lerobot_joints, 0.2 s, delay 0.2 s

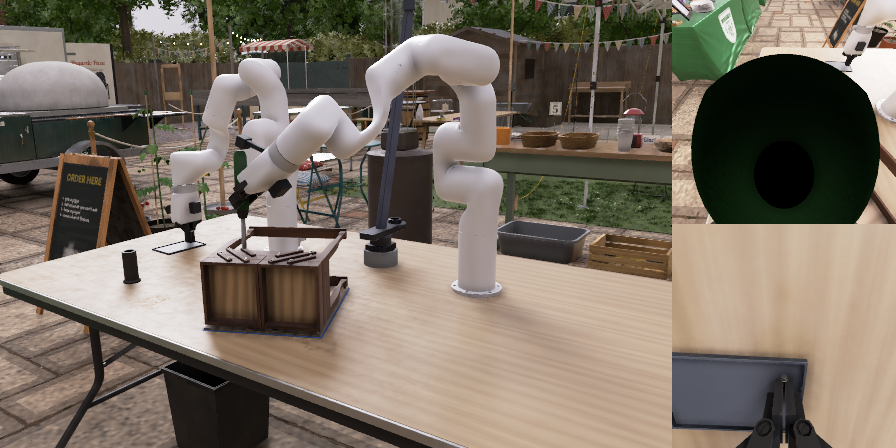R joints -93 3 18 152 -2 26 18, 155 -669 30, 0 3 -100, -100 2 0, 2. L joints 11 4 16 116 62 50 79, 510 -29 285, 4 -78 -62, -100 -4 -1, 29. Camera 1466 958 544, -77 -59 -23, -60 80 -3
{"right_j1.pos": -93.2, "right_j2.pos": 3.5, "right_j3.pos": 18.4, "right_j4.pos": 151.9, "right_j5.pos": -1.7, "right_j6.pos": 26.4, "right_j7.pos": 17.9, "right_grip.pos": 2, "left_j1.pos": 10.8, "left_j2.pos": 4.3, "left_j3.pos": 15.6, "left_j4.pos": 116.4, "left_j5.pos": 62.2, "left_j6.pos": 49.6, "left_j7.pos": 79.5, "left_grip.pos": 33}

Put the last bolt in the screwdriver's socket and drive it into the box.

{"right_j1.pos": -90.5, "right_j2.pos": -4.3, "right_j3.pos": 19.6, "right_j4.pos": 150.8, "right_j5.pos": 5.6, "right_j6.pos": 39.2, "right_j7.pos": 5.7, "right_grip.pos": 1, "left_j1.pos": 11.4, "left_j2.pos": 3.3, "left_j3.pos": 15.9, "left_j4.pos": 113.5, "left_j5.pos": 59.4, "left_j6.pos": 51.1, "left_j7.pos": 84.5, "left_grip.pos": 0}
